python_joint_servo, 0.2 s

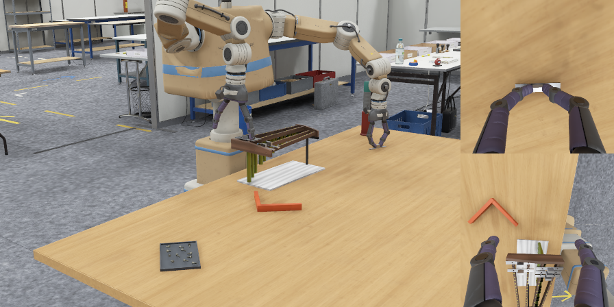R joints 124 45 -130 125 -67 16 -17, 303 -317 216, -10 0 -100, -100 -1 10, 126, tips 0 -74 146, 0 74 147. L joints 82 45 -123 66 -52 9 3, 412 452 19, 0 0 -100, 39 92 0, 13, tips 0 16 145, 0 -14 146. Torso joints 537. Base. Camera 1450 -1678 640, -62 73 -27, 77 64 -3
right.servo_j([2.166, 0.788, -2.262, 2.175, -1.166, 0.275, -0.295])
right.gripper.move(0.126)
right.move_thumb(0.000, -0.074, 0.146)
right.move_index(0.000, 0.074, 0.147)
left.servo_j([1.437, 0.778, -2.141, 1.148, -0.904, 0.158, 0.053])
left.gripper.move(0.013)
left.move_thumb(0.000, 0.016, 0.145)
left.move_index(0.000, -0.014, 0.146)
torso.move(0.537)
base.move(0.000, 0.000, 0.000)

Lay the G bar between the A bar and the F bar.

right.servo_j([2.166, 0.788, -2.262, 2.176, -1.166, 0.274, -0.295])
right.move_thumb(0.000, -0.074, 0.147)
left.servo_j([1.450, 0.786, -2.138, 1.165, -0.916, 0.154, 0.057])
left.gripper.move(0.000)
left.move_thumb(0.000, 0.006, 0.142)
left.move_index(0.000, 0.000, 0.141)
